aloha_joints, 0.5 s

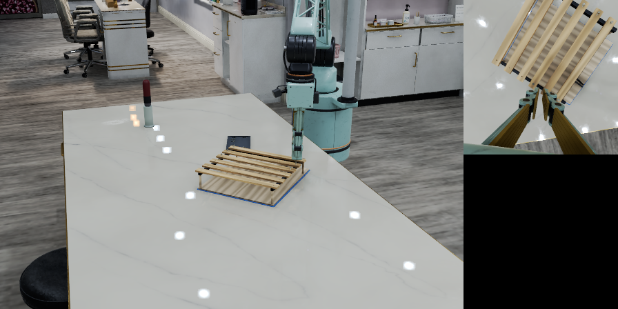R joints -61 43 87 0 47 81, 457 775 117, 3 5 -100, -34 -94 -5, 11. Torso joints 7. Base. Camera 1115 2313 786, -25 -89 -38, -96 28 -1
[-1.067, 0.749, 1.516, -0.002, 0.825, 1.416, 0.07, 0.007, 0.000, 0.000, 0.000]

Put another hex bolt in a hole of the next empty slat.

[-0.874, 0.668, 1.703, 0.441, 0.891, 0.927, 0.08, 0.007, 0.000, 0.000, 0.000]
